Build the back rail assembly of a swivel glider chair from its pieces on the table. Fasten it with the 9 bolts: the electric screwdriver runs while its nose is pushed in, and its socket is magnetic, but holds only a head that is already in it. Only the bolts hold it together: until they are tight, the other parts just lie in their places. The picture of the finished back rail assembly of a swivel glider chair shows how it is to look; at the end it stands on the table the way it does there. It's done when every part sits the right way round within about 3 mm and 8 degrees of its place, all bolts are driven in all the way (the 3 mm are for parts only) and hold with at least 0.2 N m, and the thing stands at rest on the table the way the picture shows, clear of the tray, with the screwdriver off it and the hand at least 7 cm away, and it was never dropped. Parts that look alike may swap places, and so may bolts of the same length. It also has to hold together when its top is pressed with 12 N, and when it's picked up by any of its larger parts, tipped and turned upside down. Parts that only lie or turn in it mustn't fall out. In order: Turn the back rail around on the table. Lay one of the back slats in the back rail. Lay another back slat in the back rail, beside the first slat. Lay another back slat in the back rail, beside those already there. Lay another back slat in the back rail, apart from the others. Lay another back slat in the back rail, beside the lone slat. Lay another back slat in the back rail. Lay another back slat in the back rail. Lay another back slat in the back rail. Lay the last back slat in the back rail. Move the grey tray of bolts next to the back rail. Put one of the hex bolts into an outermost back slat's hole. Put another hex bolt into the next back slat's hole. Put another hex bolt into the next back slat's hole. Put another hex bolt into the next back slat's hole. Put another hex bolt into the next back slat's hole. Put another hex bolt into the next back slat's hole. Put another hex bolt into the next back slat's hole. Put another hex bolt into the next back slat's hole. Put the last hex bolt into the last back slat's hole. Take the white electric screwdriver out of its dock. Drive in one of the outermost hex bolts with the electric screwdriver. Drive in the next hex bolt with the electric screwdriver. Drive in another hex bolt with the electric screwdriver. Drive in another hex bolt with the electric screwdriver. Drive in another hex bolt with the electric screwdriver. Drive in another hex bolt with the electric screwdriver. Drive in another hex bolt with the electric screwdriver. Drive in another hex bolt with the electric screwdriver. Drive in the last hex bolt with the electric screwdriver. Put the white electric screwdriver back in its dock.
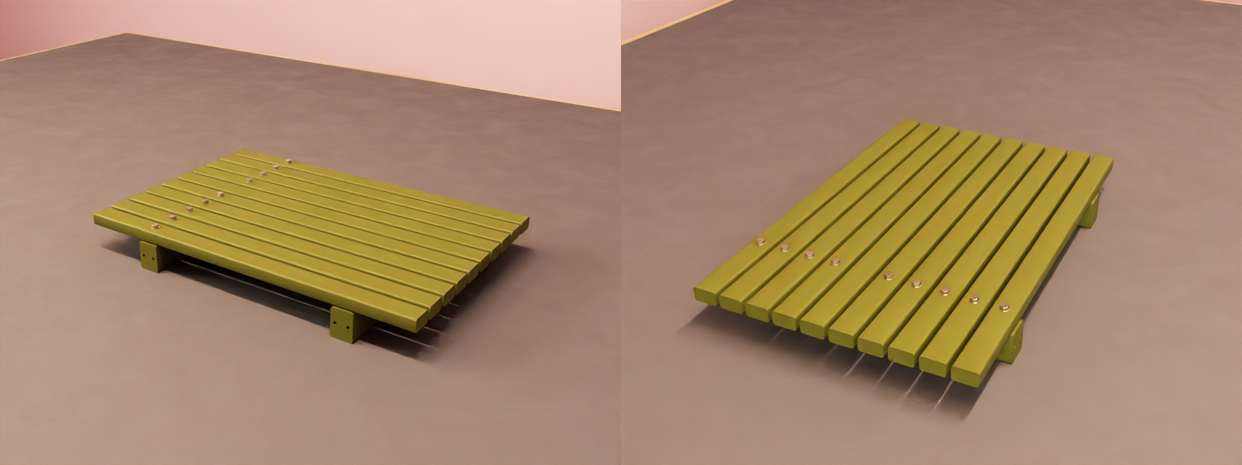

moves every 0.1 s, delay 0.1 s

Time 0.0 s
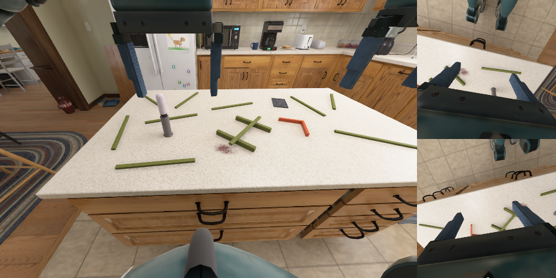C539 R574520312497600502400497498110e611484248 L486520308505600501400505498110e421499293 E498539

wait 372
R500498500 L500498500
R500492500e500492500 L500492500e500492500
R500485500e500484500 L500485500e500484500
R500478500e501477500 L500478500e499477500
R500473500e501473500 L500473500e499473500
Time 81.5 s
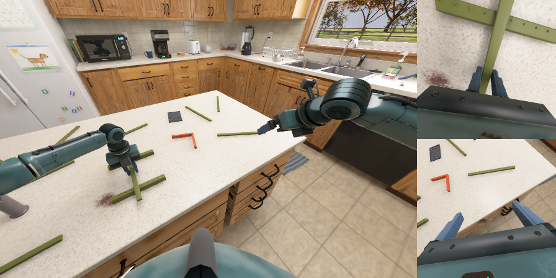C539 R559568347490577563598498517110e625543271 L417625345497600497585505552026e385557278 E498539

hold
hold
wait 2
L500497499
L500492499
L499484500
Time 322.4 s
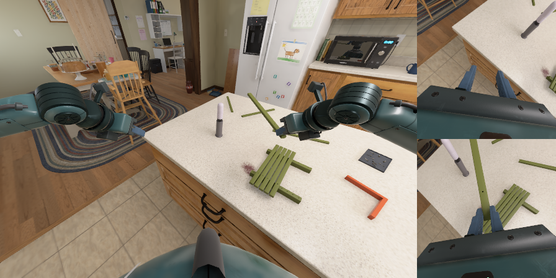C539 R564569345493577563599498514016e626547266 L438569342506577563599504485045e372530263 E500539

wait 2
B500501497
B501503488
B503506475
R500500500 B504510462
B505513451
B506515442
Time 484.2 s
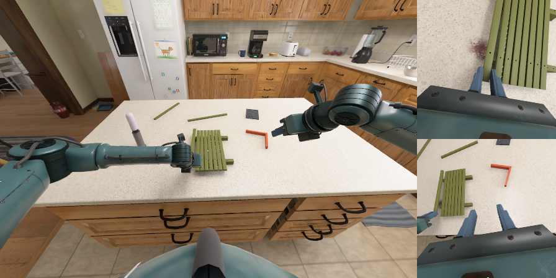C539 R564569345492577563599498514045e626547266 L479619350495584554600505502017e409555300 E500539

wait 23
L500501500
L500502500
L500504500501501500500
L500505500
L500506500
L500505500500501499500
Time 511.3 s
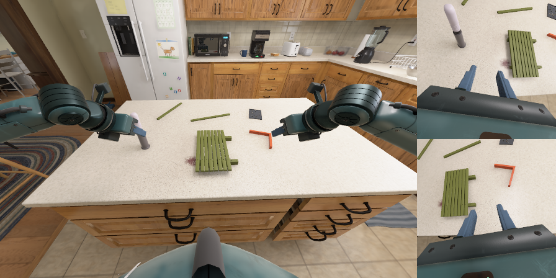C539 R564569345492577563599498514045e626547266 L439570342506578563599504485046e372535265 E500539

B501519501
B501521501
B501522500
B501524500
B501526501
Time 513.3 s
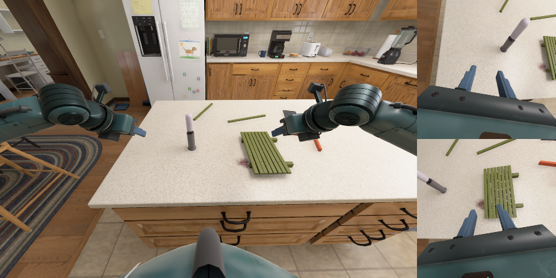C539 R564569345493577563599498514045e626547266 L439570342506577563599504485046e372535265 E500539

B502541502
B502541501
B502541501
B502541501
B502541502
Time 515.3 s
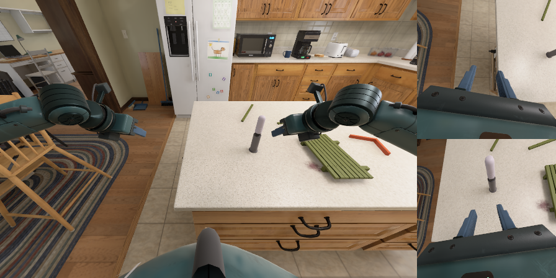C539 R564569345493577563599498514045e626547266 L439570342506577563599504485046e372535265 E500539

B501526501
B501525501
B501523501
B501521501
B501519500
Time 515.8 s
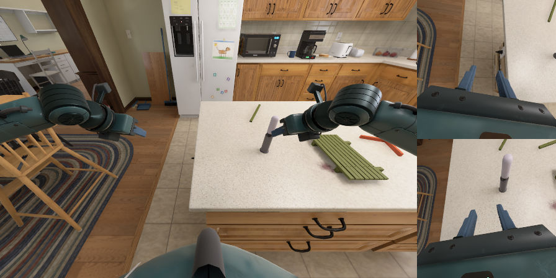C539 R564569345493577563599498514045e626547266 L439570342506578563599504485046e372535265 E500539

B501518500
B501516501
B501514501
B501512500
B500510500
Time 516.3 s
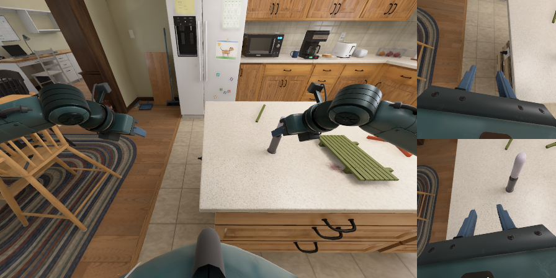C539 R564569345493577563599498514045e625547266 L439570342506577563599504485046e372535265 E500539

B500508500
B500506500
B500504500
hold
B500502499
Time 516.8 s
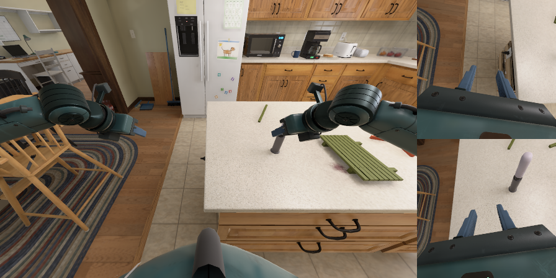C539 R564569345493577563599498514045e626547266 L439570342506577563599504485046e372535265 E500539

B500503496
B500505492
B500508488
B501510484
B501513479
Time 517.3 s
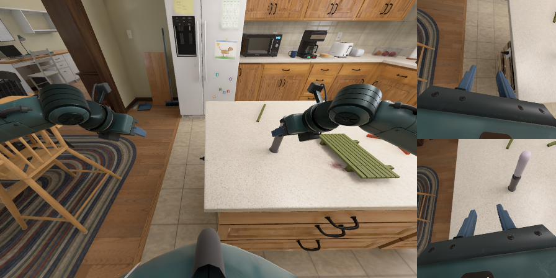C539 R564569345492577563599498514045e626547266 L439570342506577563599504485046e372535265 E500539

B500515475
B500518471
B501520468
B501522464
B501524461
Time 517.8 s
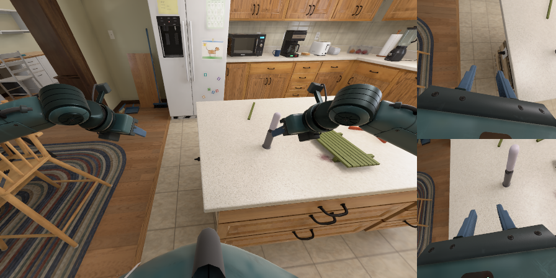C539 R564569345492577563599498514045e626547266 L439570342506577563599504485046e372535265 E500539

B501526457
B501528454
B501530451
B501531449
B502533446
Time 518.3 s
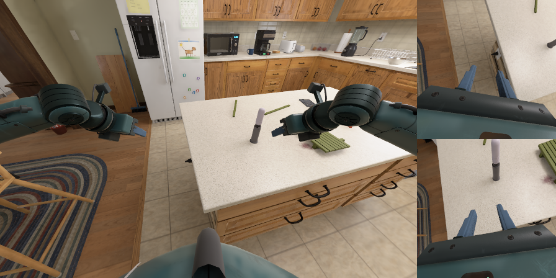C539 R564569345492577563599498514045e626547266 L439570342506578563599504485046e372535265 E500539

B502535443
B502536441
B502537440
B502538438
B502539436
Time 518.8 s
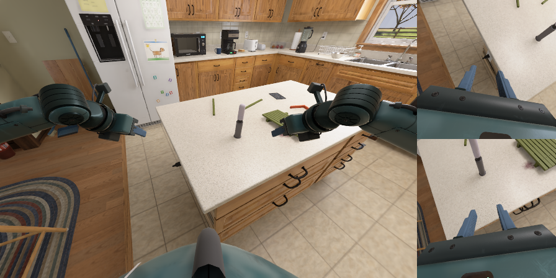C539 R564569345492577563599498514045e626547266 L439570342506578563599504485046e372535265 E500539

B502539435
B503540435
B503540434
B503540434
B502541433
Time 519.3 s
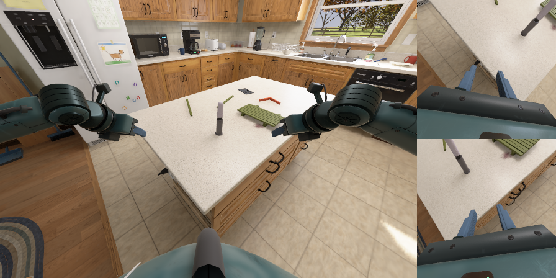C539 R564569345492577563599498514045e626547266 L439570342506578563599504485046e372535265 E500539

B502541434
B502540434
B503539435
B503539435
B502539437
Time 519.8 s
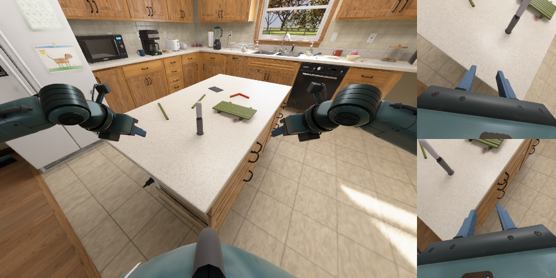C539 R564569345492577563599498514045e626547266 L439570342506578563599504485046e372535265 E500539

B502538439
B502536440
B502535442
B501534445
B501532448
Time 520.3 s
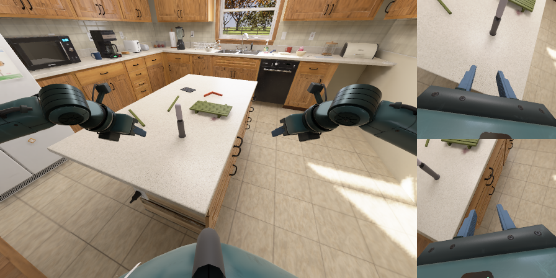C539 R564569345492577563599498514045e626547266 L439570342506578563599504485046e372535265 E500539

B501531450
B502529452
B501527455
B501525458
B501523462
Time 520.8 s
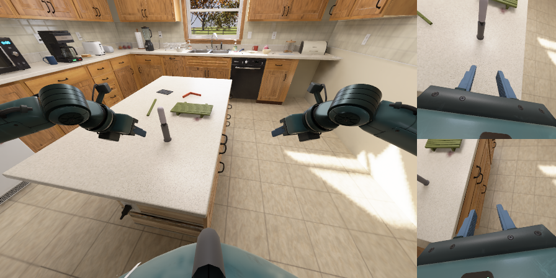C539 R564569345492577563599498514045e626547266 L439570342506578563599504485046e372535265 E500539

B501521466
B500519470
B500516473
B500514477
B500512481
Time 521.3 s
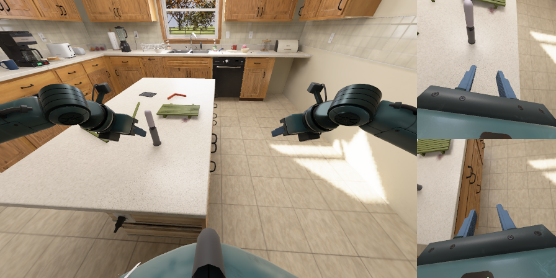C539 R564569345492577563599498514045e626547266 L439570342506577563599504485046e372535265 E500539

B500509485
B500506489
B500504494
hold
hold
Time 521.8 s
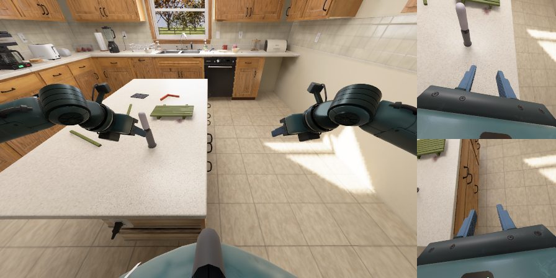C539 R564569345492577563599498514045e626547266 L439570342506578563599504485046e372535265 E500539

hold
hold
hold
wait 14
B500500502
B500503509
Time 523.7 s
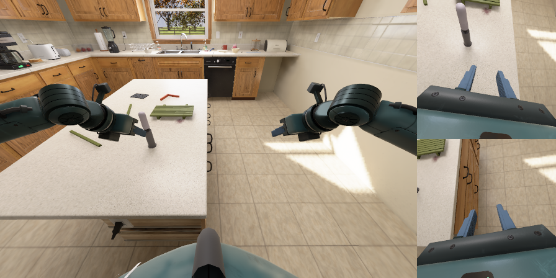C539 R564569345492577563599498514045e626547266 L439570342506577563599504485046e372535265 E500539

B499507521
B499512535
B499516548
B498519558
B497521566
